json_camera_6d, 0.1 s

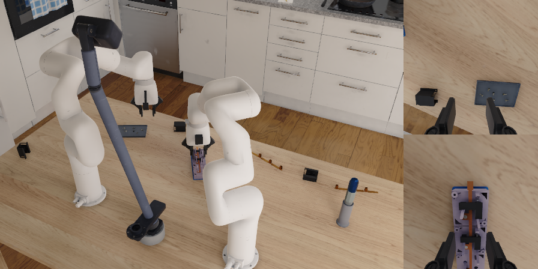R -14 75 1867, 1 81 59, 100 -6 6, 44. L -245 -107 1938, -1 81 59, -100 4 -7, 44. Camera 1240, 0 -80 -60
{"right": {"position": [-0.014, 0.075, 1.867], "rotation": [-0.081, -0.590, 0.803, 0.997, -0.057, 0.059], "gripper": 0.044}, "left": {"position": [-0.245, -0.107, 1.938], "rotation": [0.085, 0.590, -0.803, -0.996, 0.044, -0.073], "gripper": 0.044}}

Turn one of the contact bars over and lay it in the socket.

{"right": {"position": [-0.009, 0.053, 1.853], "rotation": [-0.095, -0.590, 0.802, 0.995, -0.065, 0.069], "gripper": 0.044}, "left": {"position": [-0.245, -0.107, 1.938], "rotation": [0.086, 0.590, -0.803, -0.996, 0.044, -0.074], "gripper": 0.044}}
